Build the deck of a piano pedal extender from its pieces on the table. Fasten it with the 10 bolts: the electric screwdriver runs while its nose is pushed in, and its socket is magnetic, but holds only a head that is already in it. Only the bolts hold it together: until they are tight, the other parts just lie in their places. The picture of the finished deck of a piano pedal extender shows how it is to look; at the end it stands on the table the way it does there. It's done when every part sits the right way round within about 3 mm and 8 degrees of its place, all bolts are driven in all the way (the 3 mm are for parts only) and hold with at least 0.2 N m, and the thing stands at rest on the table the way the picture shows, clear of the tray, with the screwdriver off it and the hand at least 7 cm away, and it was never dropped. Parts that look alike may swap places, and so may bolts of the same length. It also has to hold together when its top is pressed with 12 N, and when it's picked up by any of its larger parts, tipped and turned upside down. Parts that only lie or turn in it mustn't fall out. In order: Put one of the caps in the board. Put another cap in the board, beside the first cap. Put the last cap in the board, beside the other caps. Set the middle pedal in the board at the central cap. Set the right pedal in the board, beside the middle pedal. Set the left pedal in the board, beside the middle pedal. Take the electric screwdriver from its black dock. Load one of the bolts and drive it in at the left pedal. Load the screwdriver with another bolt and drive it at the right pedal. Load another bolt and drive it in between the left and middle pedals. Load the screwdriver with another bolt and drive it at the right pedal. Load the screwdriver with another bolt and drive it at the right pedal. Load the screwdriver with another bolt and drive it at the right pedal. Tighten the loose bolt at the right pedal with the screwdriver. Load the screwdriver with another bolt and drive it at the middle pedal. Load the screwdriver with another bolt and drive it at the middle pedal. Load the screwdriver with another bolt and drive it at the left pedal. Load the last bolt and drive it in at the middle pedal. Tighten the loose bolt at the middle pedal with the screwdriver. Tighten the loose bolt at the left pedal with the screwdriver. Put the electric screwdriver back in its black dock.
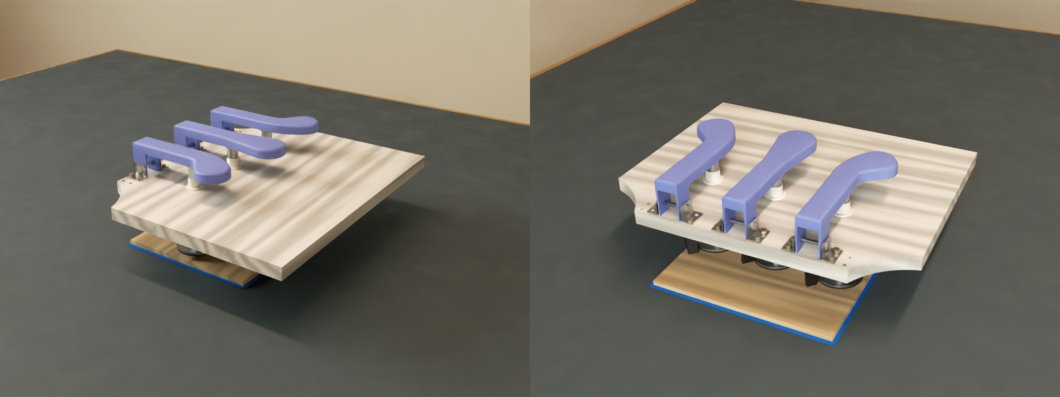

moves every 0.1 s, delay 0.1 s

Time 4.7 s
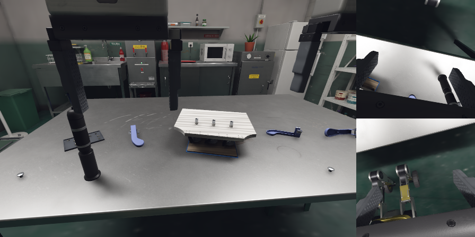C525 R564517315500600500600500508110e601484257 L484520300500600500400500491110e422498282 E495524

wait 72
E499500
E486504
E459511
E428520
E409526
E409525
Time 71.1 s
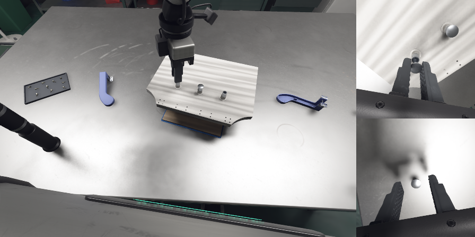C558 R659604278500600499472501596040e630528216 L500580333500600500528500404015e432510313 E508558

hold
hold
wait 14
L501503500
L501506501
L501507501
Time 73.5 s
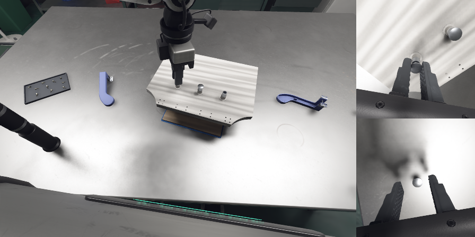C558 R660604278500600499472501596040e630528216 L500583333500600500529500404015e432512314 E508558

L500503500
hold
hold
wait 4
L500501500
L500503500
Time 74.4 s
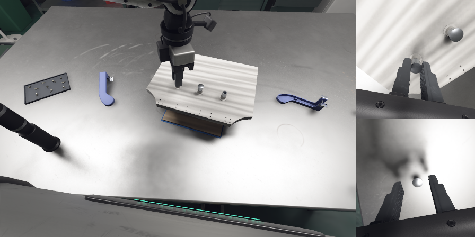C558 R660604278500600499472501596040e630528216 L500584333500600500529500404015e433512314 E508558

L500505500
L500505500
L500503500
hold
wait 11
R501502501
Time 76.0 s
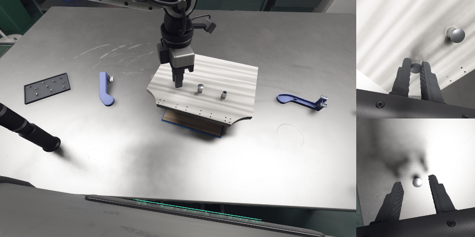C558 R660604278500600499472501596040e630528216 L500585333500600500529500404016e433513314 E508558

R502504501
R502505501
R502505502
R502505502
R501505501
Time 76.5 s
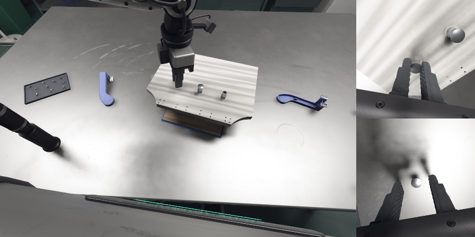C558 R660606279500600499472501596040e630528218 L500585333500600500529500404016e433513314 E508558

R501505500
R500505501
R500505501
R499505501
R500505500
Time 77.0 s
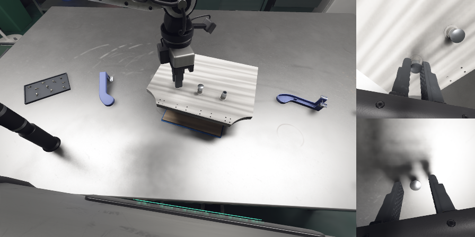C558 R661609279500600499472501596040e631528219 L500585333500600500529500404016e433513314 E508558

R500505500
R500505500
R500506500
R500500500 L500500500
hold
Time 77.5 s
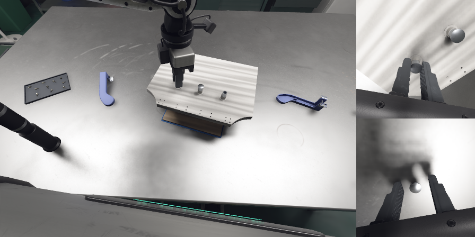C558 R661610279500600500472500596040e631528220 L500585333500600500529500404016e433513314 E508558

hold
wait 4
R500501500
R500502500500500500494
hold
R500502499500500500494
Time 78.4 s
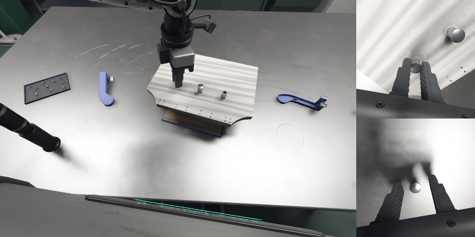C558 R661610279500600500472500596034e631528220 L500585333500600500529500404016e433513314 E508558

hold
R500502499499500500494
hold
R500502500499500500494
hold
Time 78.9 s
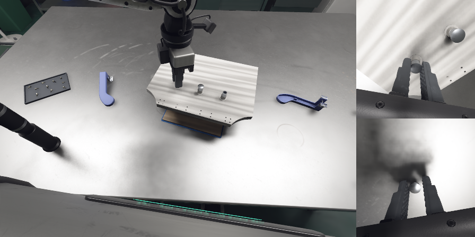C558 R661610279500600500472500596022e631528220 L500585333500600500529500404016e433513314 E508558

R500502500500500500494
hold
R501502500500500500494
hold
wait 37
L500500500500500500515
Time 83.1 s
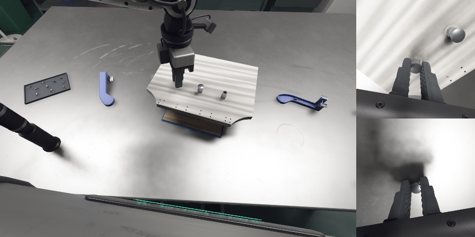C558 R661610279500600500472500596016e631528220 L500585333500600500529500404016e433513314 E508558

R500495499 L500500500500500500514
R500487499
R494480503500498500500
R486478506500495501500
R474479509500491500500 L501494500
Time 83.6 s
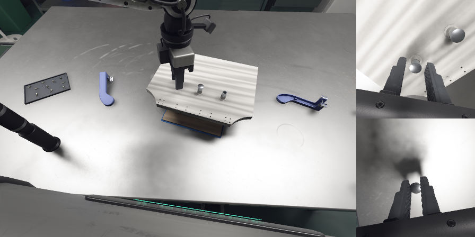C558 R659604280500600500470500595016e630528218 L500585333500600500529500404030e433513314 E508558

R463480512500488500500 L501485500
R456480514499486500500 L495476501500497500500
R453480515499484501500 L486472502500492500500
R451481517500483501500 L475472504500485500500
R450482517500484501500 L465475504500478500500
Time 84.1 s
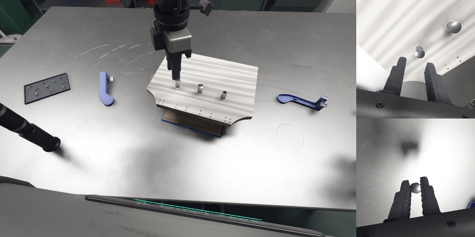C558 R638593286500600499447501585016e630528216 L496575333500600500536500407030e430509312 E508558

R450483516500484500500 L457477505500473500500
R449483515500483500500 L452479505500470500500
R449485515500483501500 L450481505499468500500e462492478
R449486516500483501500 L449484504499468500500
R449487517500483500500e499491534 L448489505500468501500
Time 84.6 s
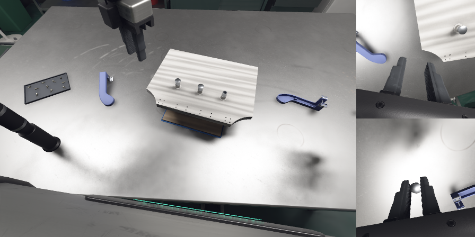C558 R611585295500600499424501565016e631526225 L472563336501600500578499438030e410504303 E508558

R449488518500483500500 L446494505500467501500
R449489518500483501500e494488541 L446498506500466500500
R449489518500483501500 L445501505500467500500
R449489518500483500500 L447503505500468501500
R449491518500483500500e483489546 L450505506500469501500
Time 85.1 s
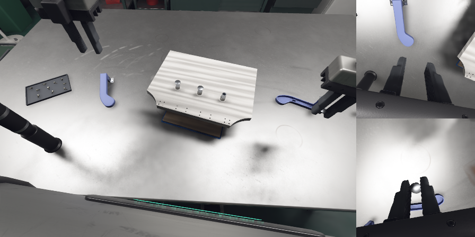C558 R584580304501600499407501538016e629523245 L443563338501600500600499494030e392507290 E508558

R450492519500483501500 L461505505500475500500
R450493518500483501500 L472505503500483500500
R448495517500483500500 L485502502500490501500
R446496517500483500500e467492543
R447497517500483501500 Le501497500
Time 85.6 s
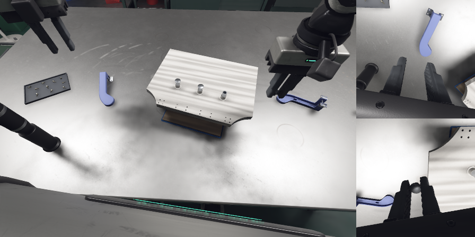C558 R556575314501600499400501507016e616517270 L427563340500600500596500529030e385511282 E508558

R450499516501483501500 L500500500
R458503513501485501500
R468508511500489500500
R481512507500494500500
R492516503500497500500
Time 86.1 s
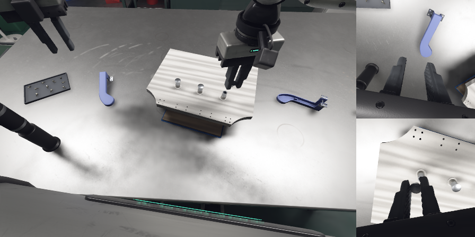C558 R534576321501600499402501481016e598515287 L427563340500600500596500529030e385510282 E508558

R499514500
hold
hold
hold
hold
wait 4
